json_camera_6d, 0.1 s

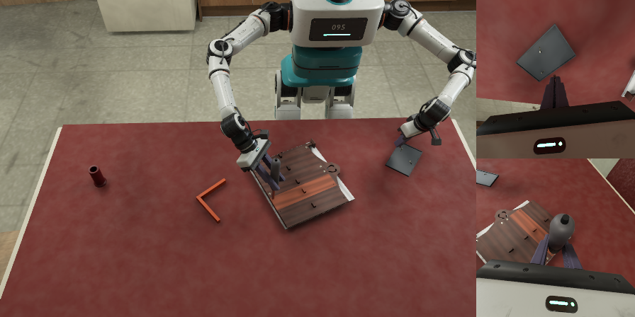R 134 81 1309, 58 71 40, -49 70 -52, 31. L 623 -61 1505, -10 37 93, -92 32 -23, 2. Base. Camera 1235, -2 -61 -79
{"right": {"position": [0.134, 0.081, 1.309], "rotation": [0.646, -0.111, -0.755, -0.491, 0.698, -0.522], "gripper": 0.031}, "left": {"position": [0.623, -0.061, 1.505], "rotation": [0.377, 0.875, -0.304, -0.921, 0.318, -0.226], "gripper": 0.002}, "base": [0.000, 0.000, 0.000]}

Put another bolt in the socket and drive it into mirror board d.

{"right": {"position": [0.134, 0.085, 1.314], "rotation": [0.647, -0.112, -0.754, -0.490, 0.697, -0.524], "gripper": 0.000}, "left": {"position": [0.614, -0.058, 1.500], "rotation": [0.148, 0.897, -0.417, -0.989, 0.129, -0.073], "gripper": 0.004}, "base": [0.000, 0.000, 0.000]}
